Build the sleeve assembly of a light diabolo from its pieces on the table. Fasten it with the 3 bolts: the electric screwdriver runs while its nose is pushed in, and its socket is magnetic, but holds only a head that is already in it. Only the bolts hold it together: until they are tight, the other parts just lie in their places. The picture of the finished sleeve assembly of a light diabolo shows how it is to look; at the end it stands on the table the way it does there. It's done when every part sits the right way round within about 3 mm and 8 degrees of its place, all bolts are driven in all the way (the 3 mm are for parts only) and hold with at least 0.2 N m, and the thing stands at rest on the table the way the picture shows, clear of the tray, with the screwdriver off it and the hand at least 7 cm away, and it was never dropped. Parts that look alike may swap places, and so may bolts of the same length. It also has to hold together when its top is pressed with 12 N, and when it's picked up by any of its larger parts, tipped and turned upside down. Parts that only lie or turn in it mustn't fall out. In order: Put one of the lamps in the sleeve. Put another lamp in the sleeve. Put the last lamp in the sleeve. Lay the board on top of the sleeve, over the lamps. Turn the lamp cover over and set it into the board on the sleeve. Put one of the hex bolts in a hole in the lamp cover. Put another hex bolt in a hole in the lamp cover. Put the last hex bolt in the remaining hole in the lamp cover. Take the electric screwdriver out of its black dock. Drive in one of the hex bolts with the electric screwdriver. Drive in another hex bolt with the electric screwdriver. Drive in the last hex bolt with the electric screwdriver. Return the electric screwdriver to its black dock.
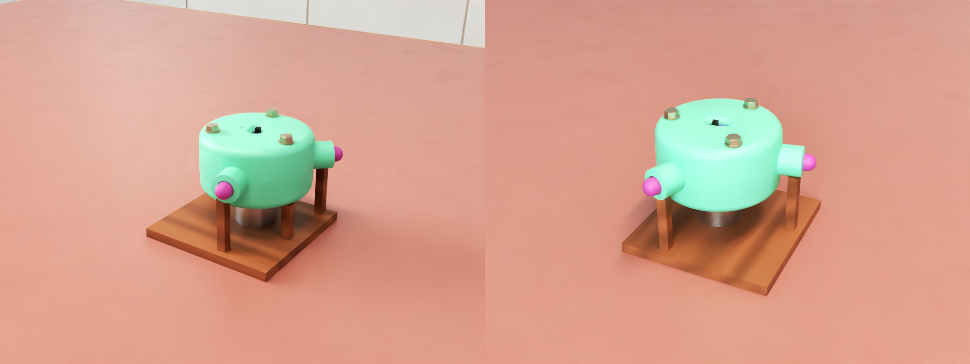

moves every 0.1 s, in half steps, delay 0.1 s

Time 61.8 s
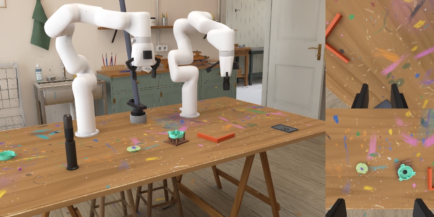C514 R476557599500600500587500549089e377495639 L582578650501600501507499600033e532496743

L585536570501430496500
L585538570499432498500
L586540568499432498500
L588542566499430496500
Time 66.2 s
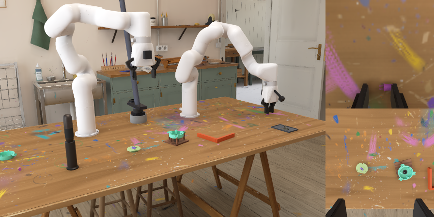C514 R476557599500600500587500549089e377495639 L660629716500600500413500452033e576506708

L502504492
L504502491
L508500486
L506500483
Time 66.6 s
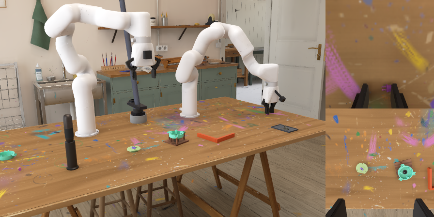C514 R476557599500600500587500549089e377495639 L660629715500600500413500451033e576507707

L505500487
L505500489
L504498491
L504494491
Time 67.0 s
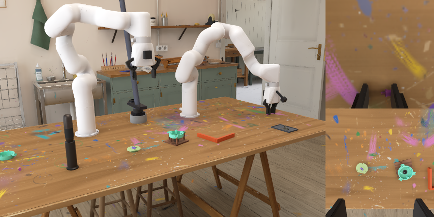C514 R476557599500600500587500549089e377495639 L661629713500600500413500451033e577507706

L501488496498502499500
L499484496495504495500
L492486492485508486500
L485490486478514480500
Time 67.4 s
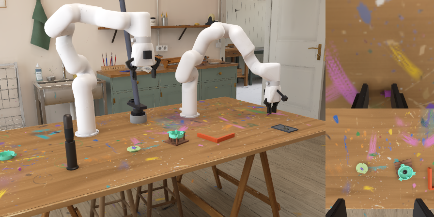C514 R476557599500600500587500549089e377495639 L662627712501600499412500453033e575507707

L486492490480514480500
L488494489485510486500
L493496494492506492500
hold
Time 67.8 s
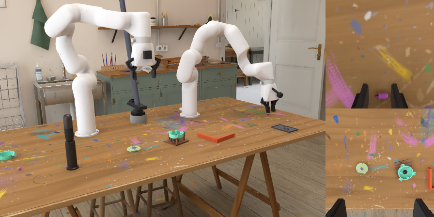C514 R476557599500600500587500549089e377495639 L659625709513598484408506460033e570502713

L500500500498500499500
hold
L500500500
hold
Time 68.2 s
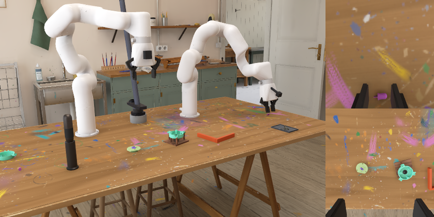C514 R476557599500600500587500549089e377495639 L659625709514598483408506461033e570502713

hold
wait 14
L501502504503498503500
L503508513510496509500
L506512524517492515500
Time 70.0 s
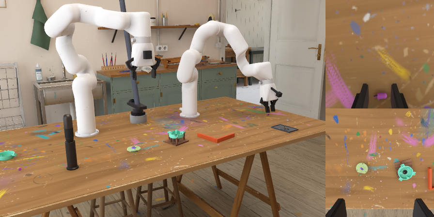C514 R476557599500600500587500549089e377495639 L659626709512598485408505460033e570502713

L506514531520490518500
L507512529518490517500
L503512519513494512500
L503510511509496506500
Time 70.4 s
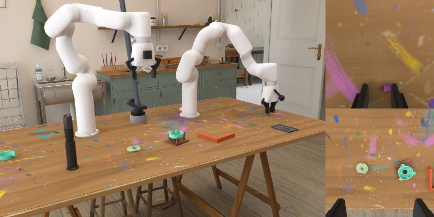C514 R476557599500600500587500549089e377495639 L660628715501600498411500455033e574505709

L500508500
L501506496
L504504493
L505502487
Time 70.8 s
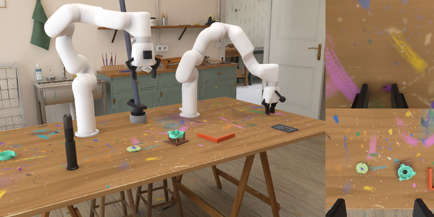C514 R476557599500600500587500549089e377495639 L661629715500600500411500454033e576507708

L506504485
L505500489
L502492492
L498486493493504494500
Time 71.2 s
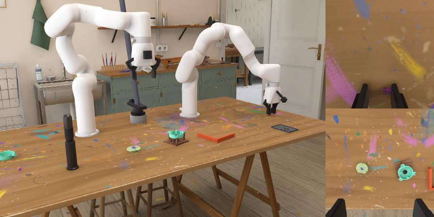C514 R476557599500600500587500549089e377495639 L662629713500600500411500454033e577507707

L492482490483508485500
L487486488478510482500
L483488485478510480500
L489490487484508483500
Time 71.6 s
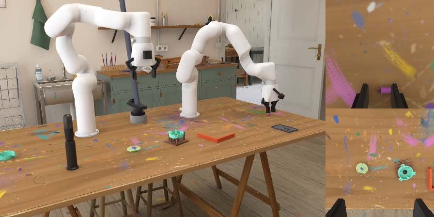C514 R476557599500600500587500549089e377495639 L660626710510599487409504459033e571503712

L493496496
hold
hold
hold
hold
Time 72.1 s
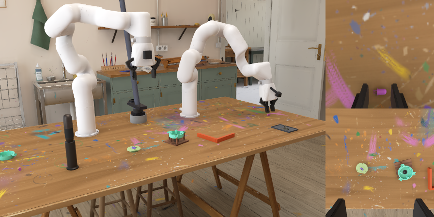C514 R476557599500600500587500549089e377495639 L659625709514598484408506460033e570502714

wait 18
L500500500494500498500
L499502502485500494500
L500504506476498490500
L498506508471500486500
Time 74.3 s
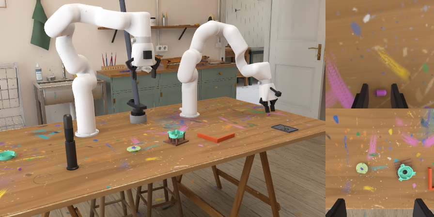C514 R476557599500600500587500549089e377495639 L659626709515597479408506460033e570502715

L498506508467500485500
L496508507467500485500
L497508503469498486500
L499508504473498487500
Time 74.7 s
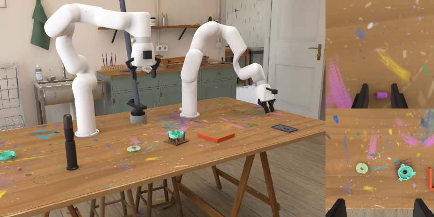C514 R476557599500600500587500549089e377495639 L658627711526586457409506458033e572503722

L501508504482500491500
L499514502491500496500
L499512496
hold
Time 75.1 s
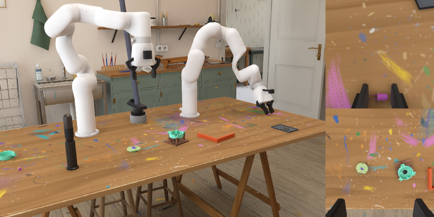C514 R476557599500600500587500549089e377495639 L658629711531580448410507457033e574504724

hold
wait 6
L500500500498500499488
hold
hold
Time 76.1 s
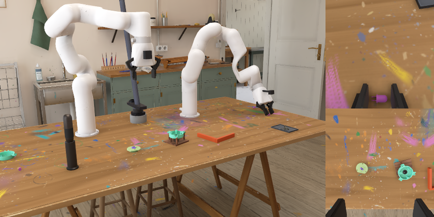C514 R476557599500600500587500549089e377495639 L658630711531579448410506457033e574504724

hold
hold
hold
hold
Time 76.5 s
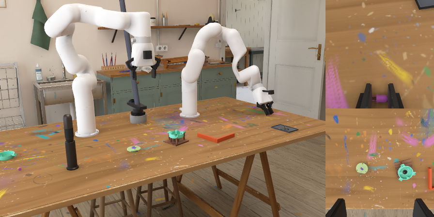C514 R476557599500600500587500549089e377495639 L658630711531579447410506457023e575504724

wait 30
L500496500
L499478502
L499456504
L498438501502502501500
L489436493504506499500
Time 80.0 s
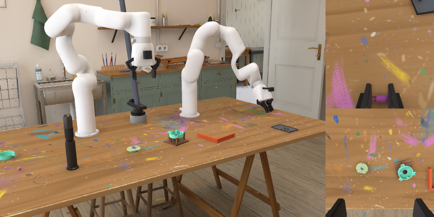C514 R476557599500600500587500549089e377495639 L658624712531579447410507457023e571502724

L475440479510514494500
L455452467517524492500
L433472447524536488500
L419490437531544485500
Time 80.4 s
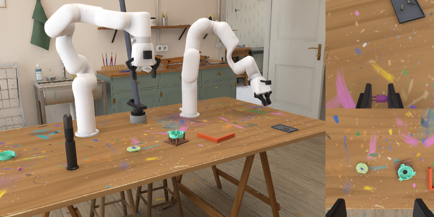C514 R476557599500600500587500549089e377495639 L652613707528582451406514469023e559497723

L412502432533550486500
L418500435531550485500
L415498428530552487500
L412500427530552489500
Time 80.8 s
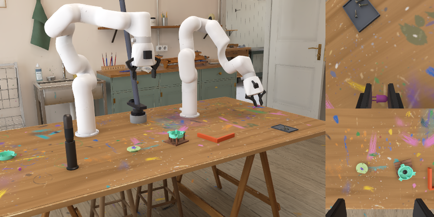C514 R476557599500600500587500549089e377495639 L634612693522589461404527507023e543494722

L410500427529554491500
L408504434529554493500
L415500438526554494500
L415498436524556496500e447508496
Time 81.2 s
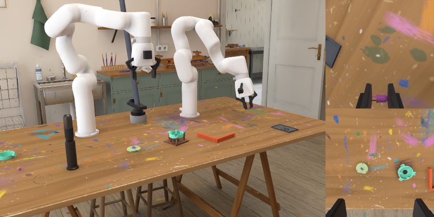C514 R476557599500600500587500549089e377495639 L616612679516595473416527548023e530494722

L414498432523558498500
L413500430525556500500
L411500429524556502500
L411500429522558504500
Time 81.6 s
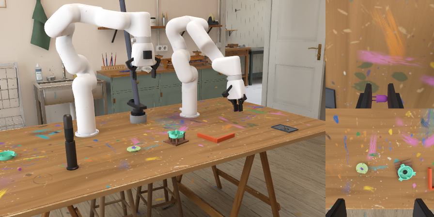C514 R476557599500600500587500549089e377495639 L598612666509598485443517580023e521495722

L411500431519558507500
L412498432518558509500
L415496430516556508500
L413496428516558510500
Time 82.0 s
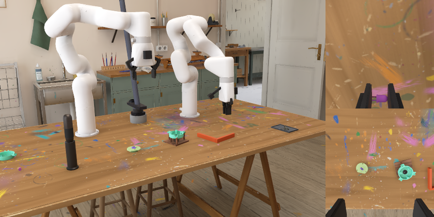C514 R476557599500600500587500549089e377495639 L580612652502600497480503598023e521495722

L412496427517560513500
L413496428517558515500
L412494427514558516500
L412494432512556518500
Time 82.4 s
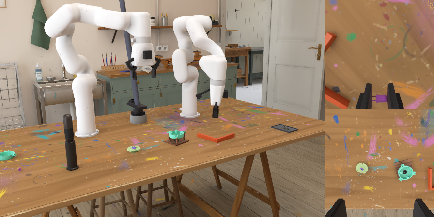C514 R476557599500600500587500549089e377495639 L562611637495599510522491597023e531494717

L413496436511556520500
L415500436511556521500e581522434
L417502437510556523500
L416500433508554525500
